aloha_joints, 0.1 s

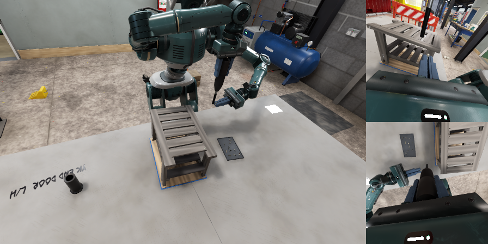R joints 117 13 -86 86 -65 101 -104, 413 -2 416, 0 -1 -100, 0 -100 1, 37. L joints 49 57 -70 112 -33 37 -84, 388 48 230, 0 -99 -17, -100 -2 7, 2. Torso joints 405. Base. Camera 914 -435 735, -63 36 -69, 41 90 10
[0.862, 1.000, -1.227, 1.961, -0.571, 0.646, -1.460, 0.02, 2.035, 0.229, -1.506, 1.492, -1.129, 1.770, -1.820, 0.33, 0.405, 0.000, 0.000, 0.000]

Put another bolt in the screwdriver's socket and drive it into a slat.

[0.805, 0.926, -1.194, 1.952, -0.570, 0.606, -1.559, 0.00, 2.043, 0.209, -1.491, 1.527, -1.110, 1.758, -1.761, 0.00, 0.405, 0.000, 0.000, 0.000]
